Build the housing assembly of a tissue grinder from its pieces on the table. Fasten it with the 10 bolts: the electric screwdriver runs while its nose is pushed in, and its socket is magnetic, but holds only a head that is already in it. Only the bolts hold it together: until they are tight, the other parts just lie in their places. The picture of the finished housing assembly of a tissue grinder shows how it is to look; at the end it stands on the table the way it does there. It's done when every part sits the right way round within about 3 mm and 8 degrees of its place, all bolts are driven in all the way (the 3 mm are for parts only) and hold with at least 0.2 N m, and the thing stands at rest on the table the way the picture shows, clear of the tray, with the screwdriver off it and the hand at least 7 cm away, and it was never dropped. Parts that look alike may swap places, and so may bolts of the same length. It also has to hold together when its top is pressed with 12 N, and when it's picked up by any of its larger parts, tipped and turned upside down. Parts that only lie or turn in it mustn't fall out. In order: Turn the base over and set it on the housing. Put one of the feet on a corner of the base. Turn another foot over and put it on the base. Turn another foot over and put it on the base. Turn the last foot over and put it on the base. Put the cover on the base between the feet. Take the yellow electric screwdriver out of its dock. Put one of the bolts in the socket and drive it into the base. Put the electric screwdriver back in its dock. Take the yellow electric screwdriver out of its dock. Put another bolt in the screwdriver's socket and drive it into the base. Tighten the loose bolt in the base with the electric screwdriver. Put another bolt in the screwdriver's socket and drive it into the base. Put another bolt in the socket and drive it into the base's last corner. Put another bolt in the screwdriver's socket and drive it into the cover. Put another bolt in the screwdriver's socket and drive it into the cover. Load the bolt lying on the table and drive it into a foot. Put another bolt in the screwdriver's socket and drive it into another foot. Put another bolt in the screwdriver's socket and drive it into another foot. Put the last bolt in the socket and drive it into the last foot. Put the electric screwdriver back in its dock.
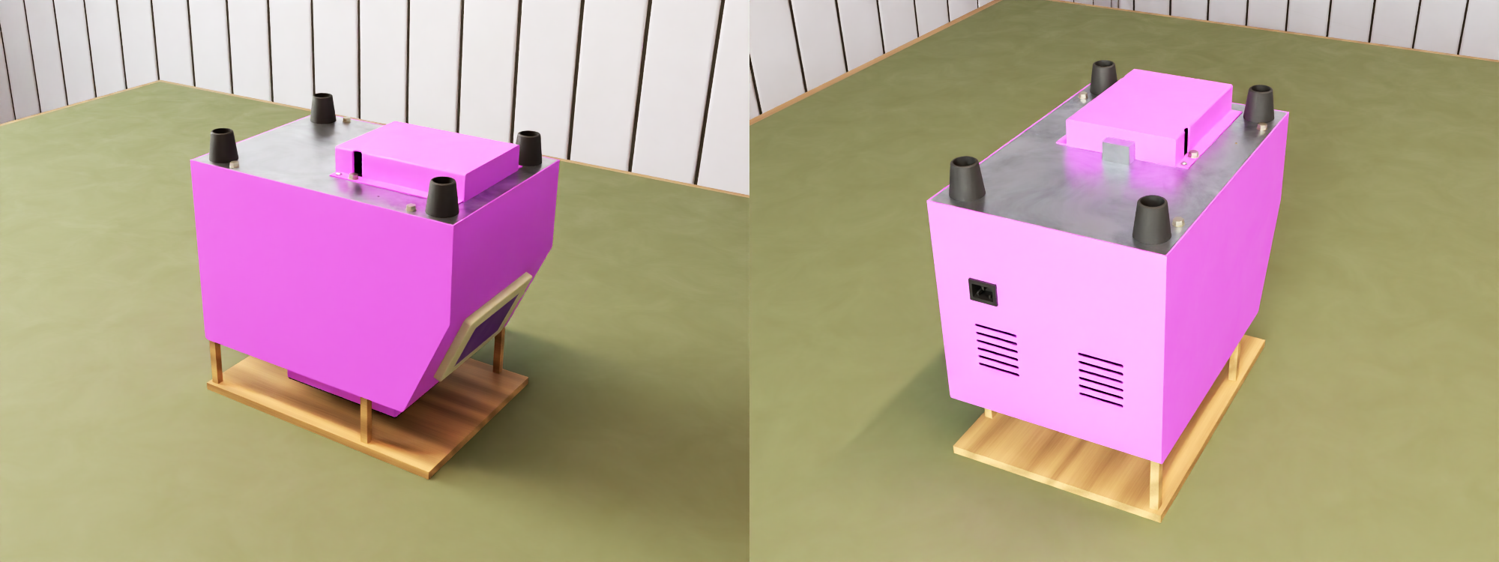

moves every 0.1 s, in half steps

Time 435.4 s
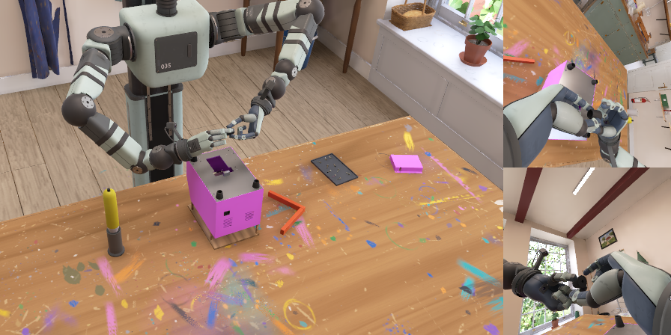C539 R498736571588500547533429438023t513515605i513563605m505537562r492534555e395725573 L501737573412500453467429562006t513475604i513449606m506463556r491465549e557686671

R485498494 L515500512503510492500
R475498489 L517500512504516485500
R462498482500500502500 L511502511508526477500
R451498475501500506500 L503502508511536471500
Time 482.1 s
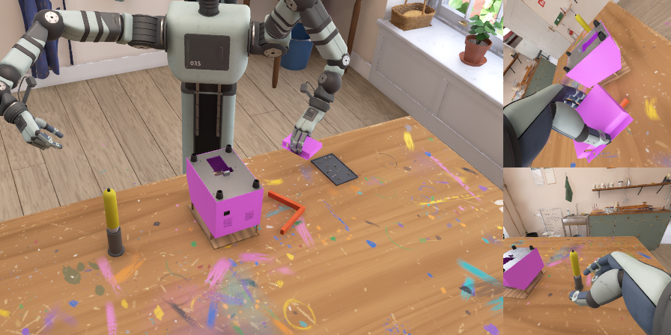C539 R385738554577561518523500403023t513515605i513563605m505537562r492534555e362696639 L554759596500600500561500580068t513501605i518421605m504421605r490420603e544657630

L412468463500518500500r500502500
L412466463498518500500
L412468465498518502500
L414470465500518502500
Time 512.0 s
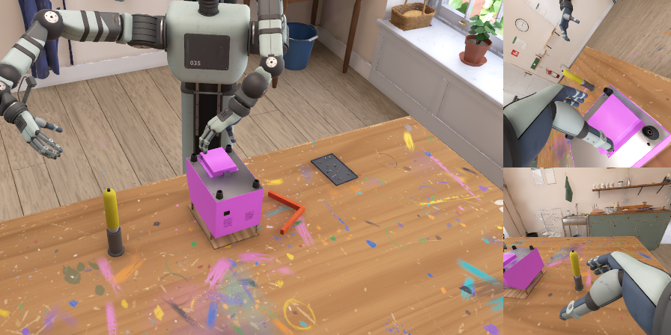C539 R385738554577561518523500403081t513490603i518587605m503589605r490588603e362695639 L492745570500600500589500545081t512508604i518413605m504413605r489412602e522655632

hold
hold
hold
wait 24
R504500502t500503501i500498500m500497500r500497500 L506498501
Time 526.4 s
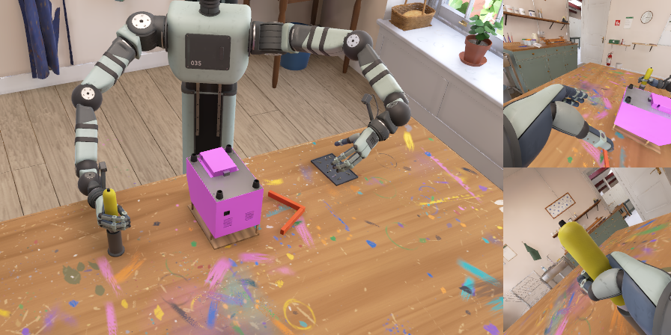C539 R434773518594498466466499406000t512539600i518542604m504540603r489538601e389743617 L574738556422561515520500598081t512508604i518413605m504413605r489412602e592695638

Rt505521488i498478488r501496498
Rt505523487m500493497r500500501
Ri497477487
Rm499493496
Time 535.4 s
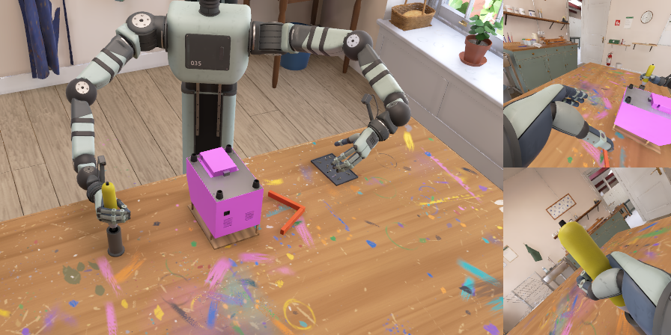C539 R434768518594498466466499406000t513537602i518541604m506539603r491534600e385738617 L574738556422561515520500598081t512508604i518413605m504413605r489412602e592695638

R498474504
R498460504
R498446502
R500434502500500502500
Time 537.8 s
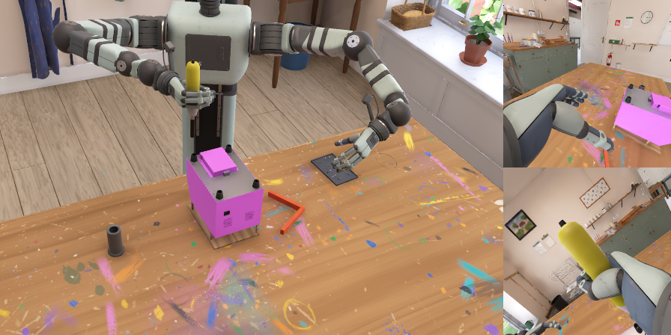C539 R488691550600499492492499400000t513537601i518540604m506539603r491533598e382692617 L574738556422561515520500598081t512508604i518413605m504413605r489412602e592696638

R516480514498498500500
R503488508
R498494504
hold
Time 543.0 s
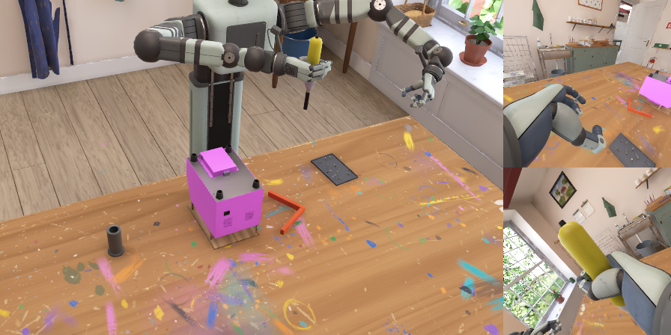C539 R564689592594499534534499406000t513537601i518540604m506539603r492532597e440691607 L638738630423561482477500597029t513489591i513431592m505464563r491466556e621696712

Lt501490499i501510500
Lt501490500i501510501
Li501508500
Rt507522489
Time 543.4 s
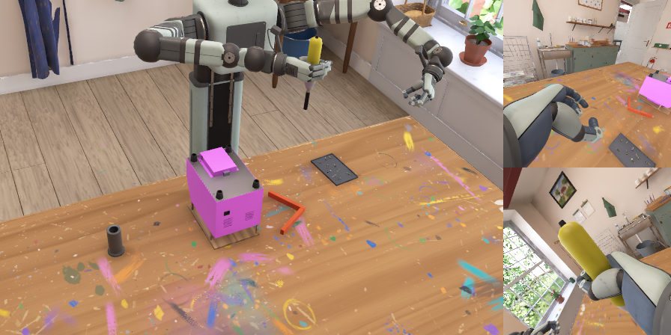C539 R564689592594499534534499406000t513537601i518540604m506539603r492533597e440691607 L638738630423561482477500597011t514477591i514443592m505464563r491466556e621696712

Lt500497500i500504500
Rr499501499 Lt499505499i500504499m500500499r500500499
Lt500501499i501507498m500500497r500500497
Rr500501500 Lt500498498i501507497
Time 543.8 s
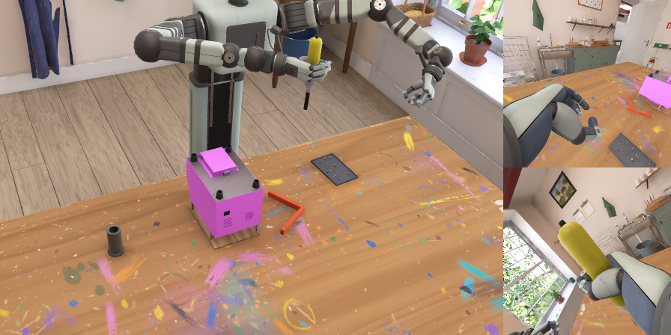C539 R564689592594499534534499406000t513537601i518540604m506539603r491534596e440691607 L638738630423561482477500597009t514478590i515449591m505464561r491466555e621696712

Rt507521489i497474482r499505504 Lm500500497r500500498
Lt500496499i500502499m500500497r500500498
Lt500499501i499495502m500500502r500500502
Rr500500501 Lm500500504
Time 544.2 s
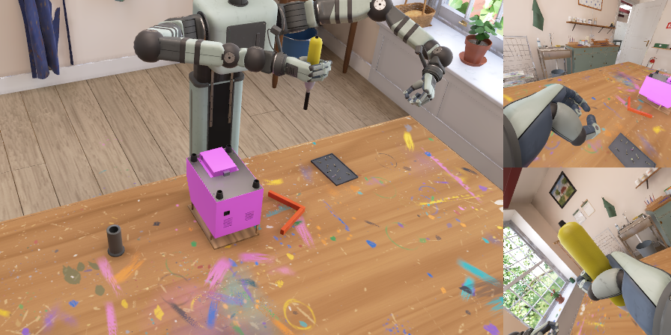C539 R564689592594499534534499406000t513537601i518540604m506539603r490538600e440691607 L638738630423561482477500597003t514473589i516452590m505464559r491466553e621696712

Rr500499500 Li499495502
Rr500498499
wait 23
Rt506521490
hold
hold
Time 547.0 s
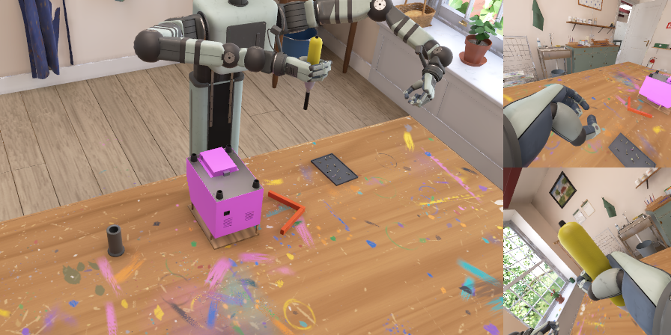C539 R564689592594499534534499406000t513537602i518540604m506539603r490537600e440691607 L638738630423561482477500597006t514474590i515447592m505464562r491466555e621696712

hold
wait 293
Le501500508
Le502498518
Le502500518
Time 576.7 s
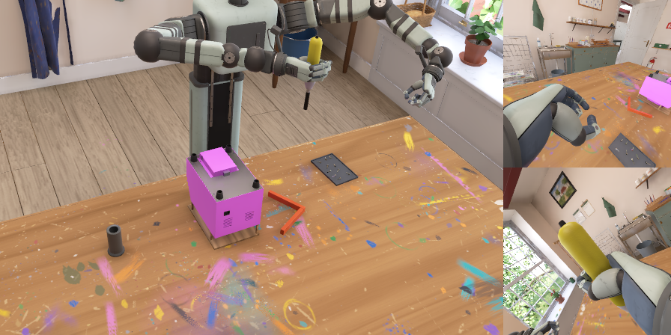C539 R564689592594499534534499406000t513537602i518540604m506539603r490537600e440691607 L638738630423561482477500597006t514474590i515447592m505464562r491466555e621695714

Le502504516
hold
Le503508510
hold
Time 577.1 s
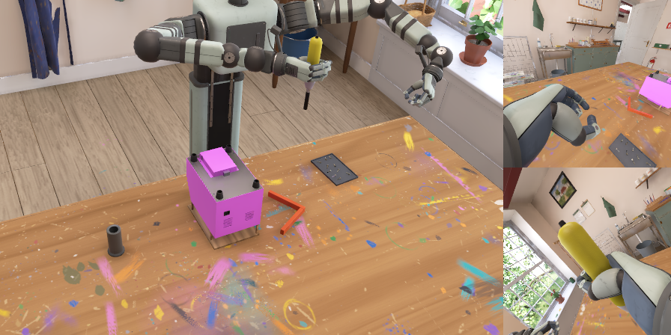C539 R564689591594499534534499406000t513537602i518540604m506539603r490537600e440691607 L638738630423561482478501597006t514474590i515447592m505464562r491466555e622696718

Le503512506
hold
Le504514498
hold
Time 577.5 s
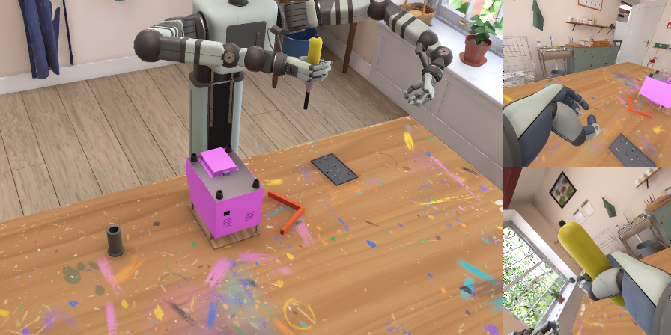C539 R564689592594499534534499406000t513537602i518540604m506539603r490537600e440691607 L638738630423561482477501597006t514474590i515447592m505464562r491466555e622698719

Le503516492
hold
Lt500499500i500501500e502516484
L494500501500504498500t500498500
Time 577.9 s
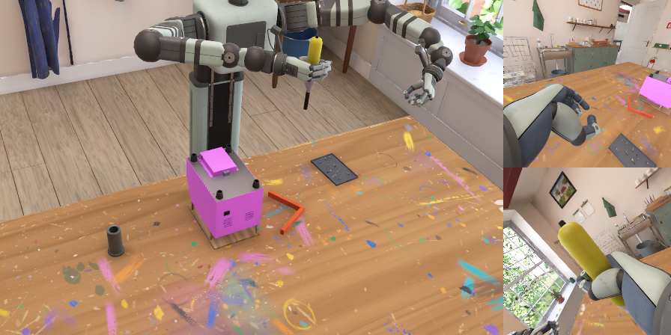C539 R564689592594499534534499406000t513537602i518540604m506539603r490537600e440691607 L638738630423561482478501597005t514473590i515447592m505464562r491466555e623701718

L488508501500512496500t501495499i501504499m500500499r500500499
L479514496501524490500t501494497i501505497m500500497r500500497
L471524493500534486500t500501500i500499500m500500499r501500500
L465532492498544480500i499498501m500500501r500500502
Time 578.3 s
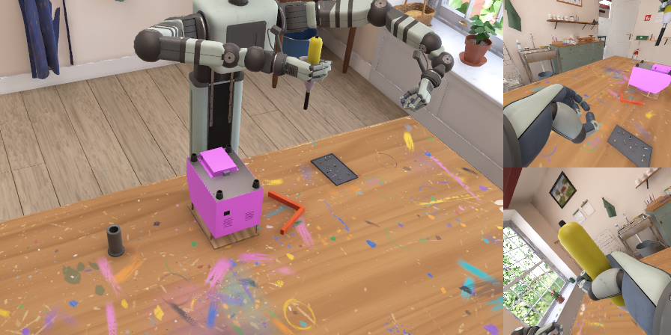C539 R564689592594499534534499406000t513537602i518540604m506539603r490537600e440691607 L634743629426568497498502600001t515470589i515450590m505464561r492466554e622700711

L459538492498552478500
L455540493496556478500
L453540495494558479500
L453542495489558477500
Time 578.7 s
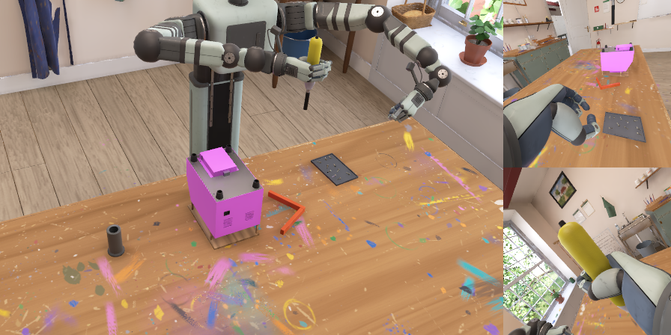C539 R564689591594499534534499406000t513537602i518540604m506539603r490537600e440691607 L627752628440578520534503594004t514472590i515449591m505464562r491466556e618699696

L453542495488558479500
L453542495486556481500
L453542495484556484500
L453542497482556486500
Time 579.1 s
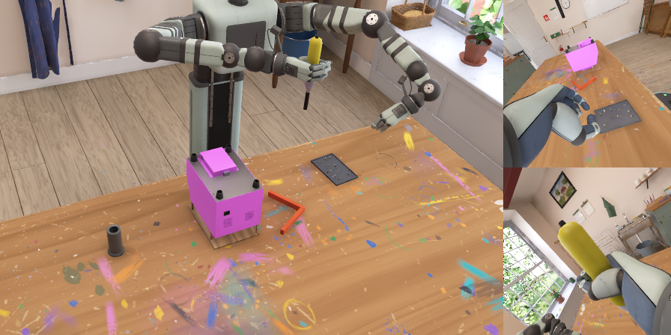C539 R564689592594499534534499406000t513537602i518540604m506539603r490537600e440690607 L618762627464588532571504570004t514473590i515449591m505464562r491466556e614699686

L455542497480556486500
L456544499479558488500
L456542499479558490500
L456542499477556494500
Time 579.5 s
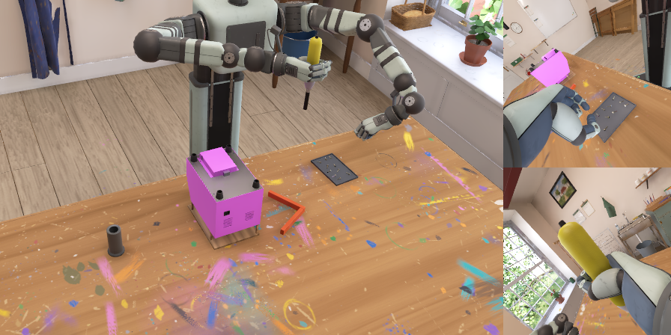C539 R564689591594499534534499406000t513537602i518540604m506539603r490537600e440690607 L610772626486595529594504533004t514473590i515449591m505464562r491466556e608699678

L458542501477556496500
L460544500478556498500
L460542500476556501500
L460544500478556504500
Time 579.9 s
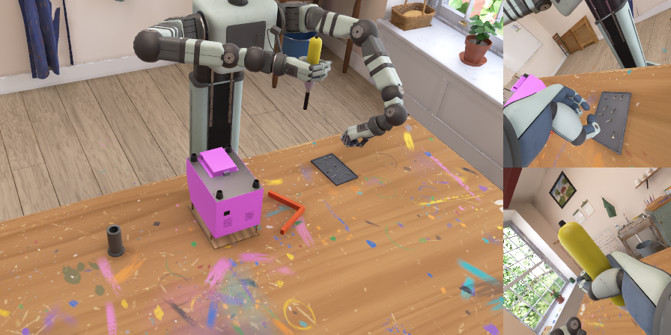C539 R564689591594499534534499406000t513537602i518540604m506539603r490537600e440690607 L601783625497599514599505485004t514473590i515449591m505464562r491466556e602700671

L462544500479554506500
L468546501483546506500e473524473
L474550501486534503500
L482548502490522503500
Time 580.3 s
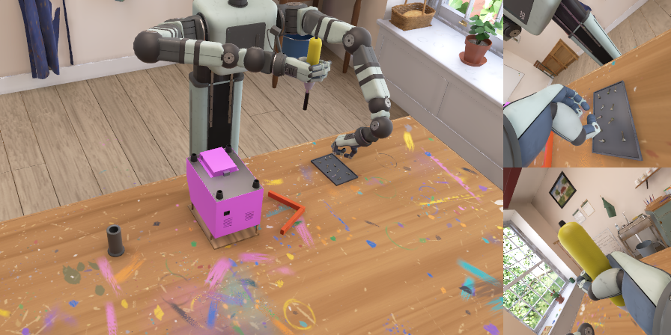C539 R564689591594499534534499406000t513537602i518540604m506539603r490537600e440691607 L594794624496600503589505454004t514473590i515449591m505464562r491466556e597705665

L490546503494512503500
L496536502498504500500
L498524502
L498512502
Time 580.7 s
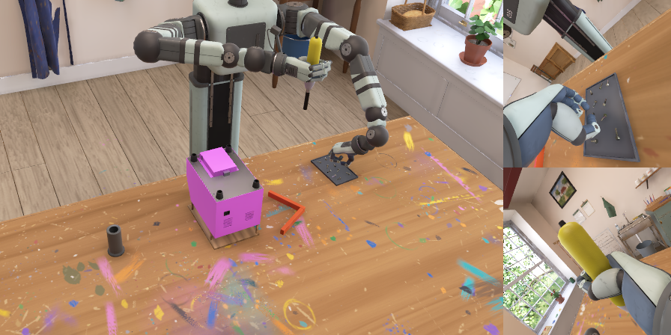C539 R564689591594499534534499406000t513537602i518540604m506539603r490537600e440691607 L594801624495600502587506451004t514473590i515449591m505464562r491466556e596712663

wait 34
Ri497473481
hold
hold
hold
hold
hold
hold
hold
hold
hold
hold
hold
hold
L498504504
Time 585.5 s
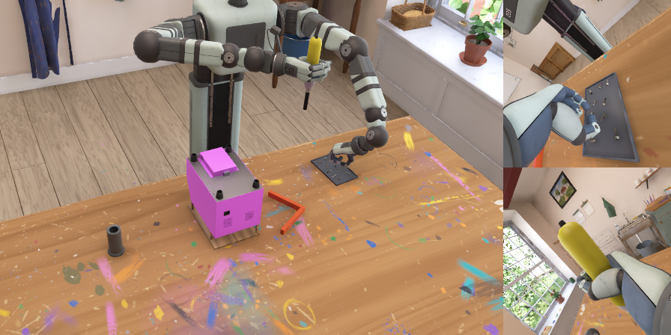C539 R564689591594499534534499406000t513537602i518540604m506539603r490537600e440691607 L594801624495600502587505452004t514473590i515449591m505464562r491466556e596712663

L498510504
L498520504500502500500
L500530502
L500530502
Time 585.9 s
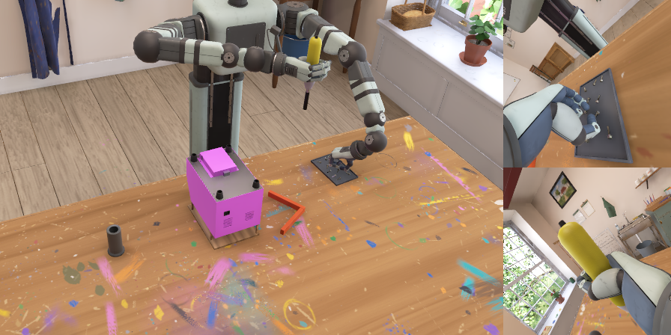C539 R564689591594499534534499406000t513537602i518540604m506539603r490537600e440691607 L594807624495600502587506451004t514473590i515449591m505464562r491466556e595717663

L498524502
L498514502
L498506504
hold
Lt500500501
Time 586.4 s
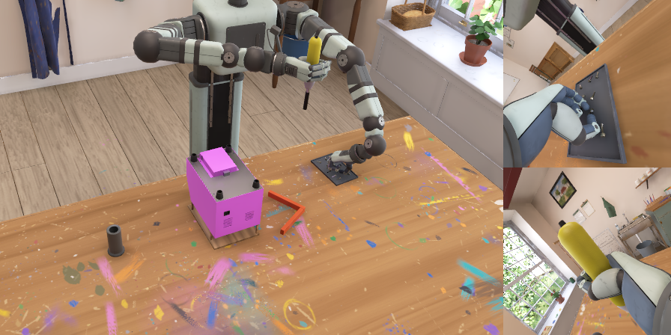C539 R564689591594499534534499406000t513537602i518540604m506539603r490537600e440691607 L594810624495600502587505451003t514472590i515449591m505464562r491466556e594721662

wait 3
Lt500501501
hold
Lt500500501i500501500
L498502504t500499500
L498504502t501497499i501503499m500500499r500500498
Lt501495498i501505498m500500497
L496504504t501495498i501505498r500500497
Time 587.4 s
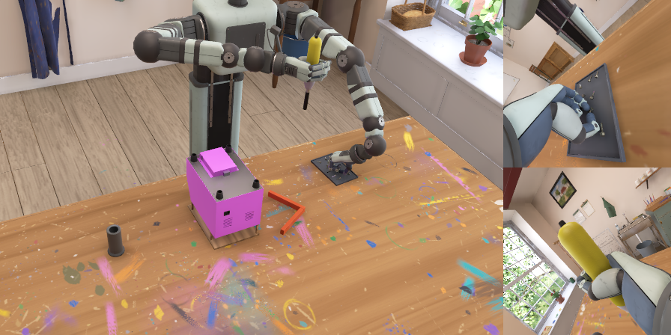C539 R564689591594499534534499406000t513537602i518540604m506539603r490537600e440691607 L594810624495600502587505451000t515469589i516451590m505464561r491466554e594721662

Lm500500497
Lt500497500i500502500m500500497r500500498
Lt500499500r500500498
Lt500498500i500502500m500500497r500500498
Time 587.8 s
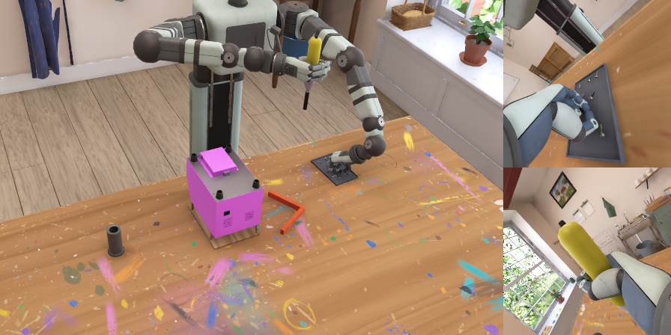C539 R564689591594499534534499406000t513537602i518540604m506539603r490537600e440691607 L594810624495600502587505451000t515466588i516454589m505464557r491466552e594721662

Lt500497500i500503500r500500498
Lm500500498r500499498
Lt500497499m500499498r500499498
Lt500496499i500504499r500499498
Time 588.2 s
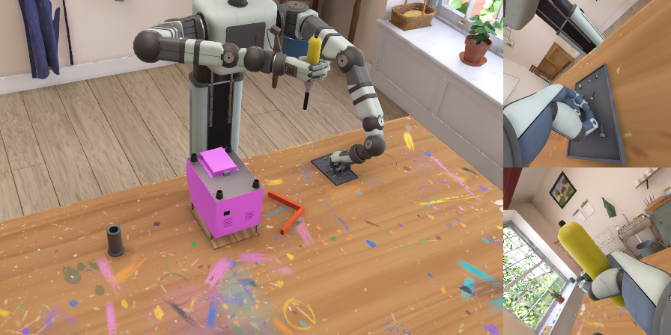C539 R563689592594499534534499406000t513537602i518540604m506539603r490537600e440691607 L594810624495600502587506451000t515466589i516454590m506463554r491465549e594721662

Li501504499r500499498
Lm500499499
Li501504498r500499499
Lt500498499i500503499
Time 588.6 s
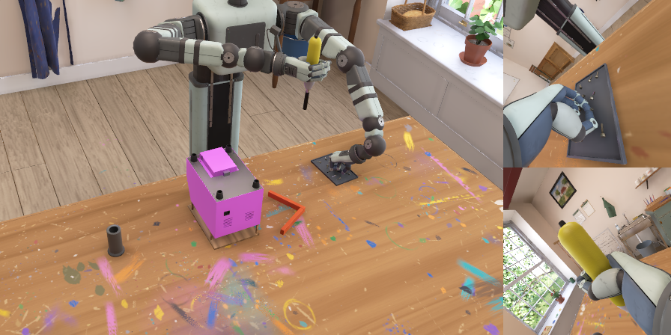C539 R563689591594499534534499406000t513537602i518540604m506539603r490537600e440691607 L594810624495600502587506451000t515465589i516455590m505462553r491464547e594721662

Lm500501501r500500501
Lm500501502r500501502
Lm500501503
hold
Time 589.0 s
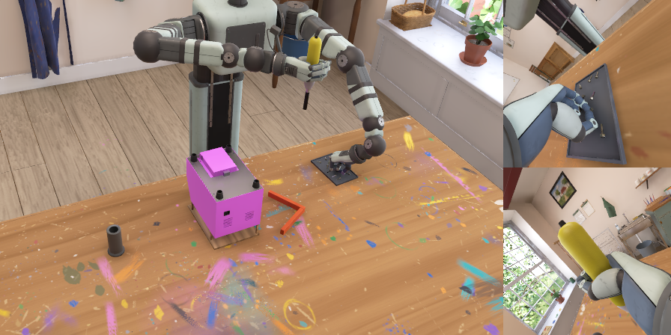C539 R564689591594499534534499406000t513537602i518540604m506539603r490537600e440691607 L594810624495600502587506451000t515466589i516455590m506463554r491464548e594721662

Lr500500501
hold
Lt501498500
hold
L500500504
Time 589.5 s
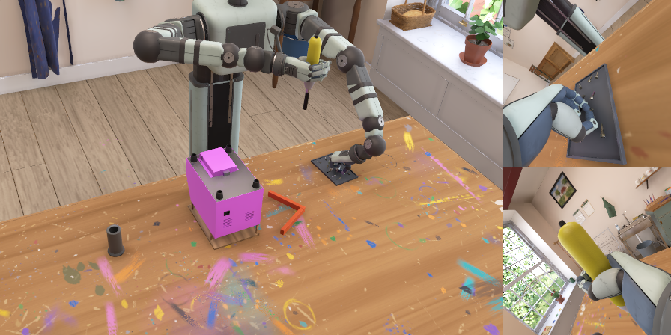C539 R564689591594499534534499406000t513537602i518540604m506539603r490537600e440691607 L594810624495600502587506451000t515466589i516455590m506463556r491465549e594721662

Li500502499
hold
L498500504t500497499i500503499
Li501504498m500500499r500500499
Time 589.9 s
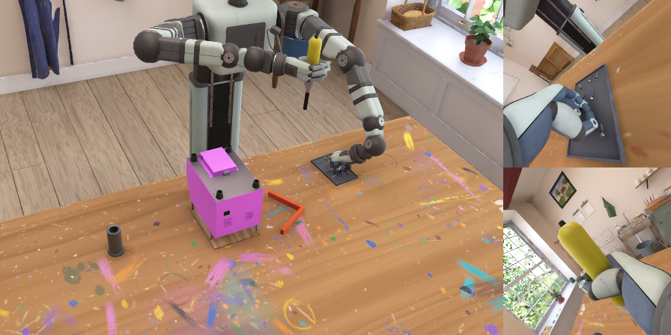C539 R564689591594499534534499406000t513537602i518540604m506539603r490537600e440691607 L594810624495600502587505451000t515466589i516454591m506463556r491465549e594721662

L498498504t501496498i501505498m500499498
Lr500499498
hold
L498496502m500500499
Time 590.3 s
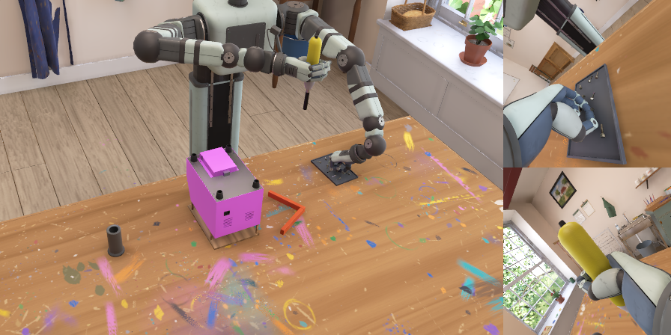C539 R564689591594499534534499406000t513537602i518540604m506539603r490537600e440691607 L594810624495600502587505451000t515466589i516455591m506462554r491464548e594721662

L498494502t500498499i500502499
L498492502m500500501r500501501
L500488502t500497499
L500482502i501503499m500501502r500501502
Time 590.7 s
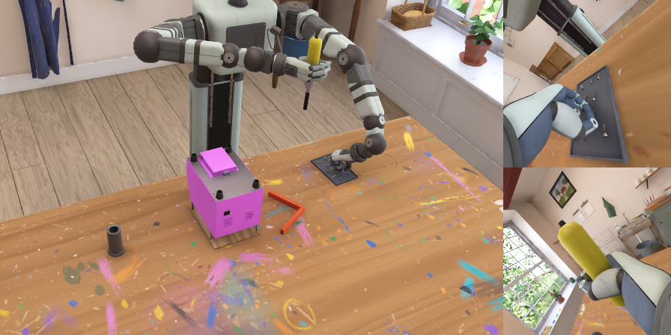C539 R564689591594499534534499406000t513537602i518540604m506539603r490537600e440691607 L594808624495600502587505451000t515466589i516455591m506462554r491465548e595720662

L498476504t500496498i501504498m500500501r500500501
L496472504t500495498r500500499
L498474502i500505497m500500499
L498484502m500500498r500499498
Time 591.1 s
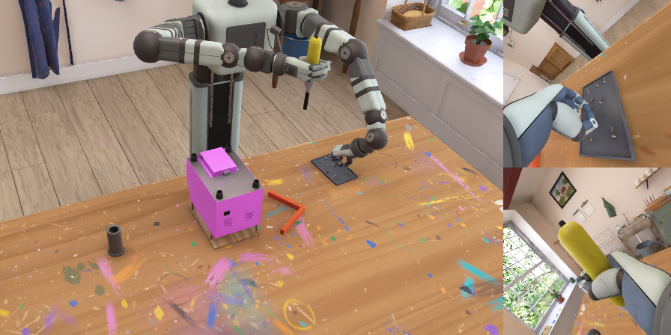C539 R564689591594499534534499406000t513537602i518540604m506539603r490537600e440691607 L594803624495600502587505451000t515465590i516455591m506463554r491465548e595714663

Li501505497
hold
hold
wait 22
L498490504
